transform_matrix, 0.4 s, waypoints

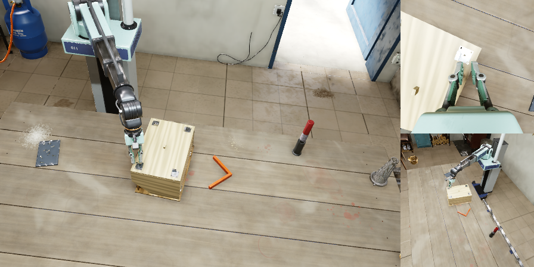R 734 380 173, 30 10 -95, 35 -94 1, 17. Base. Camera 1567 637 1339, -66 -1 -75, -10 99 8
matrix: 0.885 0.354 0.304 0.734 0.339 -0.935 0.103 0.380 0.321 0.012 -0.947 0.173; gripper: 0.017
base: 0.000 0.000 0.000

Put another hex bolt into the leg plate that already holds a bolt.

matrix: 0.885 0.353 0.304 0.732 0.338 -0.935 0.104 0.376 0.321 0.011 -0.947 0.187
